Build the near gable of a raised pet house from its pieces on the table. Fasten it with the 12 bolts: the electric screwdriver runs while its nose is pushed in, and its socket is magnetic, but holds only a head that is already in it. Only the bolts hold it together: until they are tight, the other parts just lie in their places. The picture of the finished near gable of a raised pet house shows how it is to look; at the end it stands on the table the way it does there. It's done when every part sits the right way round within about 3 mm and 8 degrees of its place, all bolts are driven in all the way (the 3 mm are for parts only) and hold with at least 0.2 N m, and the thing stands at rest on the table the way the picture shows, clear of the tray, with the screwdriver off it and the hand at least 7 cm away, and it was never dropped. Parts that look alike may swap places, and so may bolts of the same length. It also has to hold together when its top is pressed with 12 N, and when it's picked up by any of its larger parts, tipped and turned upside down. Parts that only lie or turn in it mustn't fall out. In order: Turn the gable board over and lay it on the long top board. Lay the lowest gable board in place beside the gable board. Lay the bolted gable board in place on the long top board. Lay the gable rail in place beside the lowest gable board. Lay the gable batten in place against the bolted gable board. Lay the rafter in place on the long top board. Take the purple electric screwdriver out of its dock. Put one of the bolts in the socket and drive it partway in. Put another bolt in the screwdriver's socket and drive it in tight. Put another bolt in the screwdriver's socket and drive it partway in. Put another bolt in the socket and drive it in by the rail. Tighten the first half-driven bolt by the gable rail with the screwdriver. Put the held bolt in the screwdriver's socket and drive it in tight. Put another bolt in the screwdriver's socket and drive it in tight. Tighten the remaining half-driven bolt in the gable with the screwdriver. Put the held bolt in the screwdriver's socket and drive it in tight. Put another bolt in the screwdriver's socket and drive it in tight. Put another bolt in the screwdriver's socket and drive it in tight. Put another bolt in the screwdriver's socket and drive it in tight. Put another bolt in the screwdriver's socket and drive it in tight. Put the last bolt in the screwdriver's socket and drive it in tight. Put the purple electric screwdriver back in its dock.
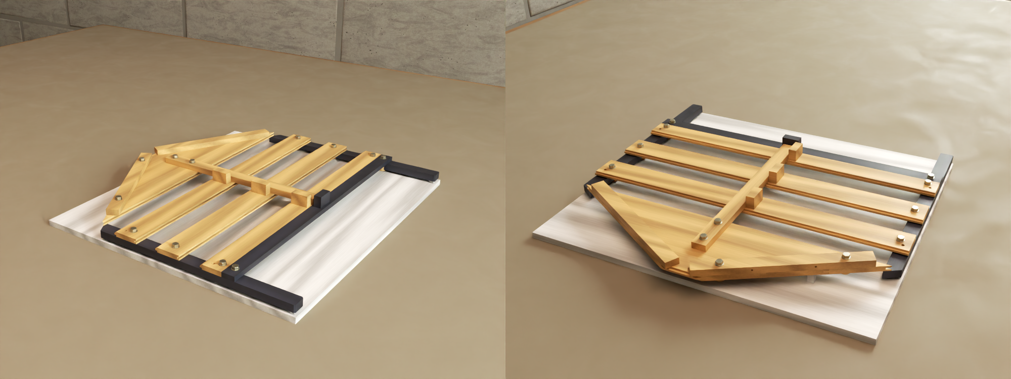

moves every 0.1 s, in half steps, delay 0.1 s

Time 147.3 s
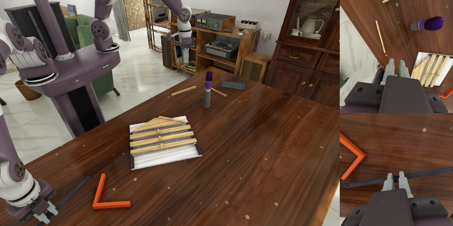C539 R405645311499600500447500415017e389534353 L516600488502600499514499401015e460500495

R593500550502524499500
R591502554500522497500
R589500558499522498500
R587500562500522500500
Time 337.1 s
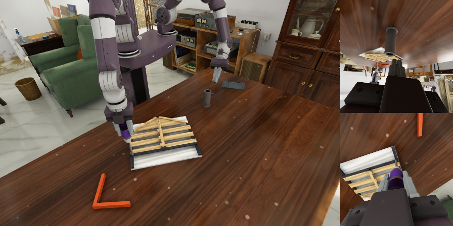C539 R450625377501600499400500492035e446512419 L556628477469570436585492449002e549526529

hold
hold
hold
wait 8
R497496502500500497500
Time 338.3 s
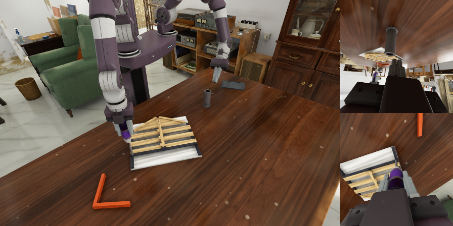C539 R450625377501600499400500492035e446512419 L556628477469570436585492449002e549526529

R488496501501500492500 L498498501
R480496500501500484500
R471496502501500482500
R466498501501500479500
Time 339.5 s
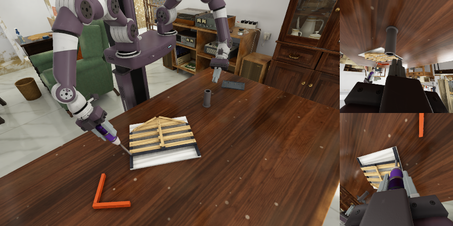C539 R434626375543590501410543493035e422520417 L556628477469570436585492449002e549526529

R504452505
R521438514502496499500
R547440529500490497500
R572452546498486497500
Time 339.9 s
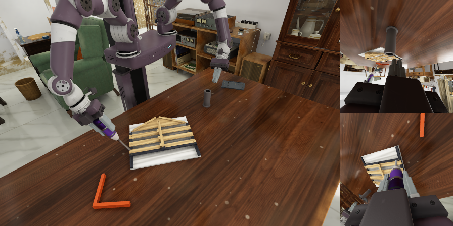C539 R437617377543590502410543491035e425511421 L556628477469570436585492449002e549526529

R585470556498484494500
R587482565498482494500
R584486567498482494500
R580486569500480493500
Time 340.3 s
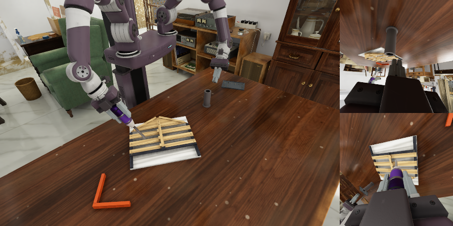C539 R455611388544590505413544479034e435504428 L556628477469570436585492449002e549526529

R584484571501478492500
R586484573500478493500
R586484570500476493500
R583482570501474492500
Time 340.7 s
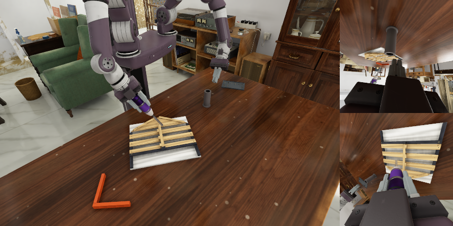C539 R473609403547588512419548466035e445500434 L556628477469570436585492449002e549526529

R583482570502474489500
R584484571502474489500
R584484574503474490500
R582482575506474491500
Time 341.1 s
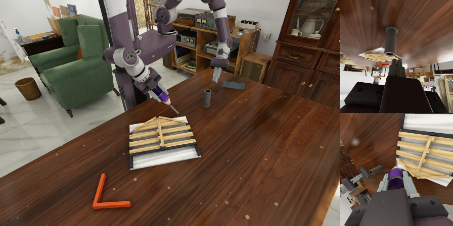C539 R492606417549585521430552452035e454498439 L556628477469570436585492449002e548526529

R586478570506472491500
R586476567506474491500
R585476566506474491500
R582476565506476491500
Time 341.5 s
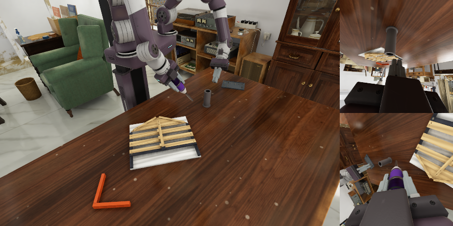C539 R511603431548581534443558441035e465497444 L556628477469570436585492449002e548526529

R582474565507476492500
R582474565507478492500
R580472565508480494500
R566474560506482495500
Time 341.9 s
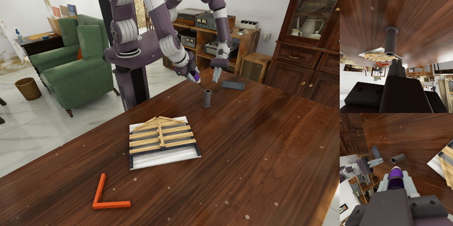C539 R529598445544578545457562435035e474498449 L556628477469570436585492449002e548525529

R545480549505486496500
R525486533503492498500
R515490519
R507494510502498499500
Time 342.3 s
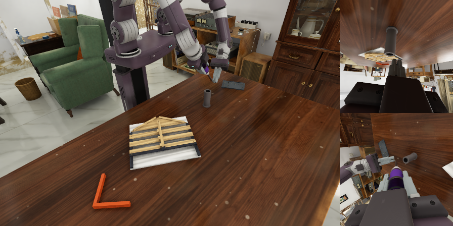C539 R538595454541576551463565433035e478498452 L557628477469570436585492449002e548525529

hold
hold
R498498501500500497500
hold
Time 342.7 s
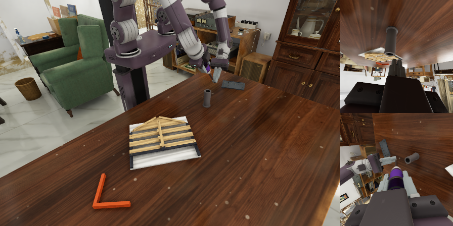C539 R539595454541575551464565433035e479499452 L557628477469570436585492449002e548526529

hold
hold
R498496501
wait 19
R498498501
R503508508
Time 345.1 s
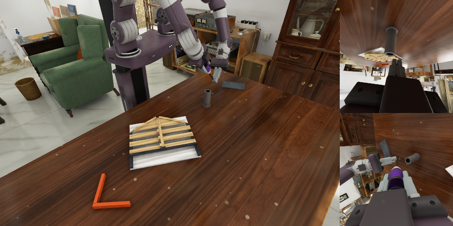C539 R539595454542575551465566433035e479499452 L556628477469570436585492449002e548525529

R508518514
R508518514
R504512509500500500500
R500506507
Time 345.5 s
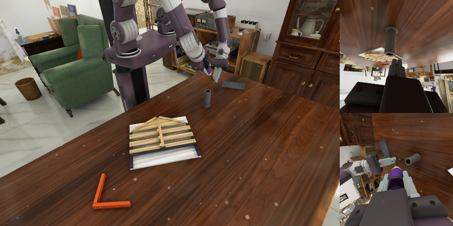C539 R541599456542575551464565433035e481501452 L557628477469570436585492449002e548525529

R499502506
R499500506
R500502507 L497498500
R500500507
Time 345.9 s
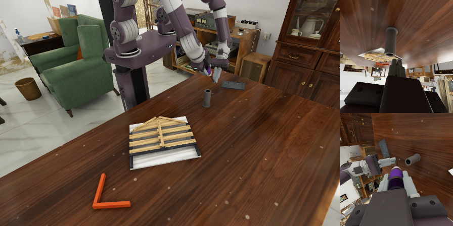C539 R541600457542575551464565433035e482502452 L557629477469571436585492449002e548526529

R500498507
R500498507 L497494500
R500496507
R500496507
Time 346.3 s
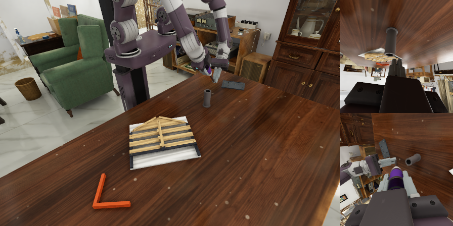C539 R541599458542575551464565433035e482501453 L557629477469571436585492449002e548525529

R502498509
R502500509
R502502509
R502504509
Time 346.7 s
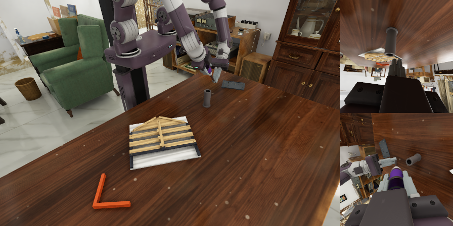C539 R542600459541576550464565433035e482501453 L557629477469571437585492449002e549525529

R500504507
hold
hold
R498498501
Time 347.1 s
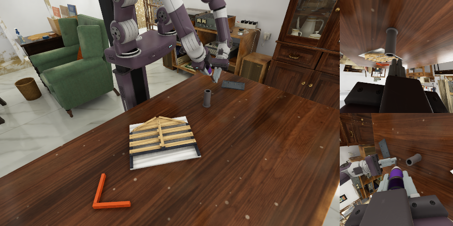C539 R542600459542575551464565433035e482501453 L557629477469571437585492449002e549525529

R496496498
R496496498
hold
hold
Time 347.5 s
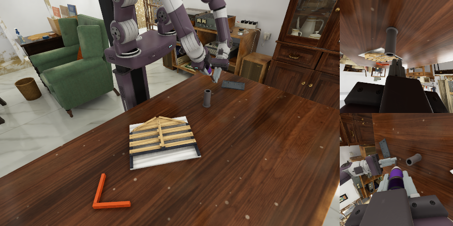C539 R541600458542575551464565433035e482501453 L557628477469570436585492449001e548525529

hold
hold
hold
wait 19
L497498500500500500515
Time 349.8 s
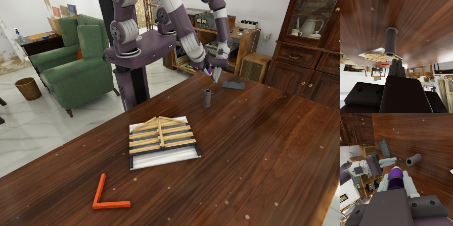C539 R541600458542575551464565433035e482501453 L557628477469570436585492449001e548525529

L497498500500500500513
hold
hold
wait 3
R491484492 L504504509505500496500
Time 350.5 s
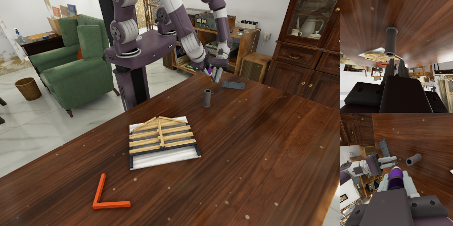C539 R542600458542575551464565433035e482502453 L556628477469570436585492449014e548525529

R481468479 L516510521510498493500
R478468464498504501500 L525512526513496490500
R478482451494510502500 L535512526516492488500
R471498432489518506500 L554518532521488484500
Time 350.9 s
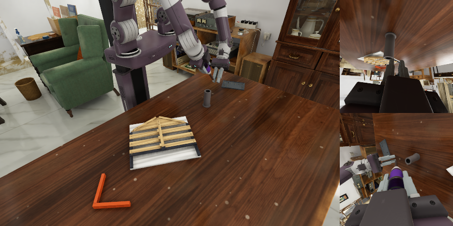C539 R538595453542576550463565433035e477498451 L561631481474576441586491450014e549524530

R463506412486524508500 L574524542525486481500
R457512404486526511500 L584530551530484477500
R453512402486528511500 L589530561535482476500
R447512404486528511500 L588528569537484479500
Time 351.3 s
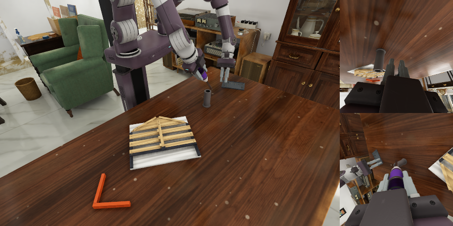C539 R530597434544583535447555436035e472497447 L577637490491589455589487457014e552525532

R439512406485528514500 L586526573538486484500
R432512411486528515500 L582526578538486487500
R430510415488528517500 L577528585539488488500
R427510420491526517500 L569526588538490491500
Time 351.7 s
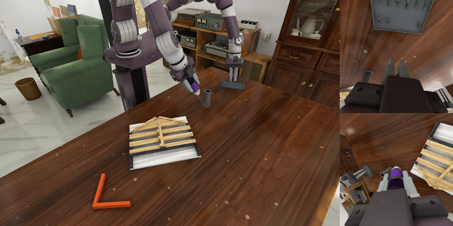C539 R517600414541589518430543444035e466497442 L595642505504598479592488463014e559528533

R420512425491526517500 L562524588541492494500
R415512431491526517500 L557528588540492497500
R412512437492524519500 L548536586537492499500
R405512441495524519500 L533538563526496501500
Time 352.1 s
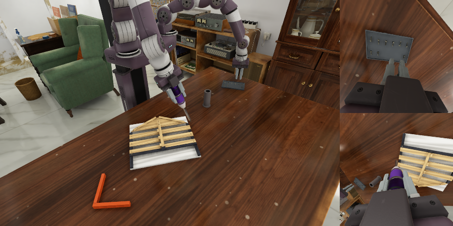C539 R500603399531595505416530456035e461497437 L608649523506600506594496466014e564539535

R402512444495524519500 L515536534514498499500
R397510447496524518500 L504528515
R395512454499524518500 L500516507
R391512462499524518500 L501506504
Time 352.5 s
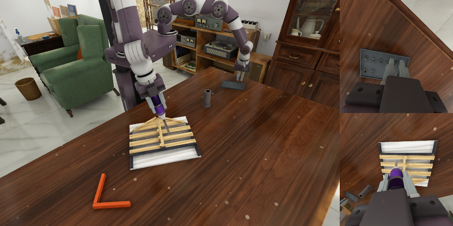C539 R479606387519598499406518471035e454498432 L612656529506599515594500467014e566547535

R391510469500524520500 L500502503
R396512476500522520500 L500500503
R401522482502520519500
R427532490502516513500
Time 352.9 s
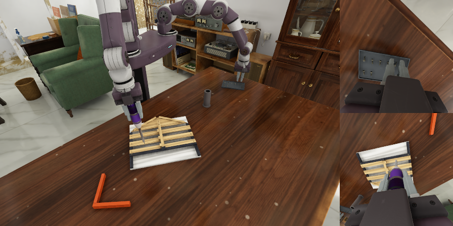C539 R457610381505600498401505487034e447501427 L612657530506599516594499467014e566547536

R463534498500508507500
R486526501
R497512502
R498504504500502500500
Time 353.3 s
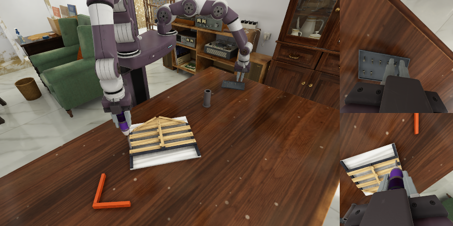C539 R449617380500600499400500492035e445505424 L612657530506599516594499467014e566547536

hold
hold
R500496503
hold
hold
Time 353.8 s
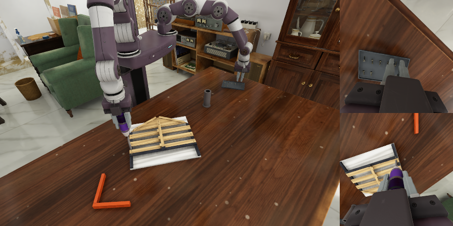C539 R449618380500600499400500493035e445505424 L612657530506599516594499467014e566547536

hold
hold
hold
hold
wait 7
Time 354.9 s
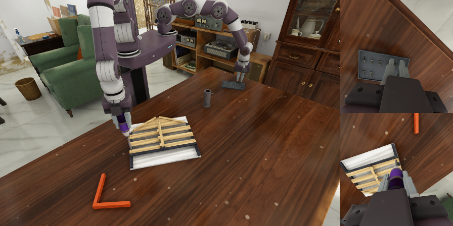C539 R449618380500600499400500493035e445505424 L612657530506599516594499467014e566547536

hold
hold
hold
hold
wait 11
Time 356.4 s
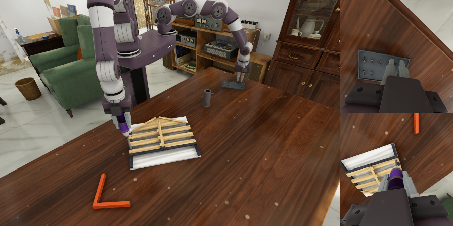C539 R449618380500600499400500493035e445505424 L612657530506599516594499467014e566547536

hold
hold
hold
hold
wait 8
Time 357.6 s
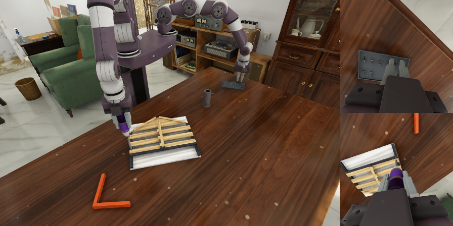C539 R449618380500600499400500493035e445505424 L612657530506599516594499467014e566547536

hold
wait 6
R498500504
R496504505
R496508505
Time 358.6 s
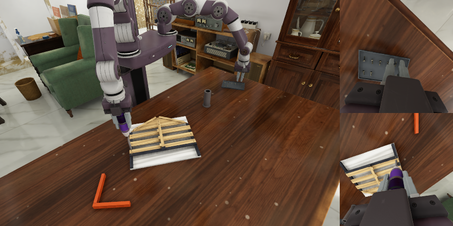C539 R449619380500600499400500493035e445506424 L612657530506599516594499467014e566547536

R498506501
R498504501
R500500503
R501500504
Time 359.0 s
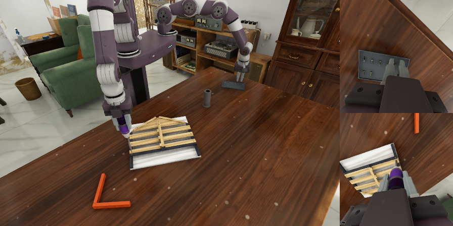C539 R449621380500600499400500493035e445507423 L612657530506599516594499467014e566547536

hold
R500498503
R500498503
hold
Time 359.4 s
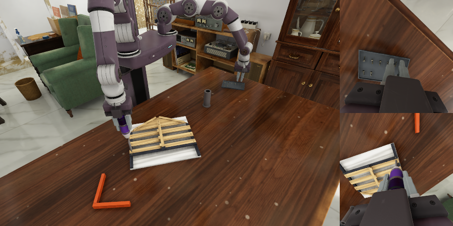C539 R449621381500600499400500493035e445508422 L612657530506599516594499467014e566547536

hold
R498496501
R498498501
hold
hold
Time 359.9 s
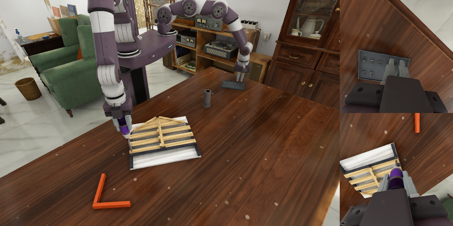C539 R449622380500600499400500493035e445508422 L612657530506599516594499467014e566547536

R500498503
hold
R498498501
R498498501
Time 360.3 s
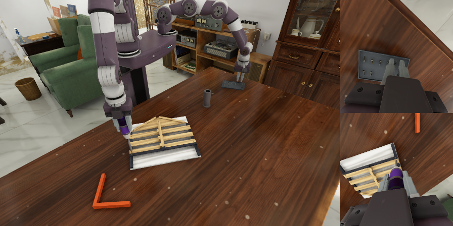C539 R449622380500600499400500493035e445508422 L612657530506599516594499467014e566547536

R498500501
R500500503
R500500503
hold
